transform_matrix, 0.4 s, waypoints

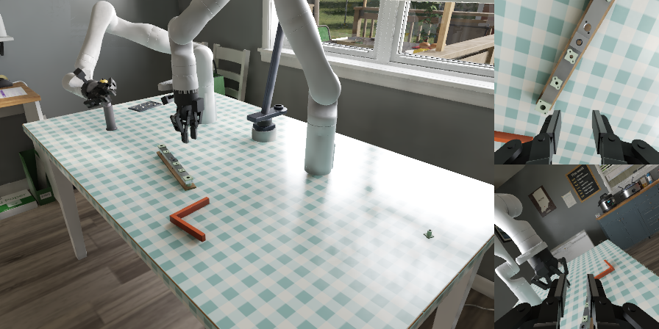R 541 -181 1003, 0 100 8, 85 4 -53, 22. L 402 82 908, 0 0 -100, -95 -30 0, 35. Camera 981 1032 1339, -59 -68 -44, -76 65 -1
right matrix: 0.535 0.845 0.002 0.541 -0.066 0.040 0.997 -0.181 0.843 -0.533 0.077 1.003; gripper: 0.022
left matrix: 0.298 -0.955 0.002 0.402 -0.955 -0.298 0.003 0.082 -0.002 -0.003 -1.000 0.908; gripper: 0.035

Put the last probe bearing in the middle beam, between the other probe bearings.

right matrix: 0.536 0.844 0.001 0.541 -0.065 0.040 0.997 -0.181 0.842 -0.535 0.076 1.004
left matrix: 0.611 -0.792 -0.003 0.361 -0.792 -0.611 0.006 0.239 -0.007 -0.002 -1.000 0.928
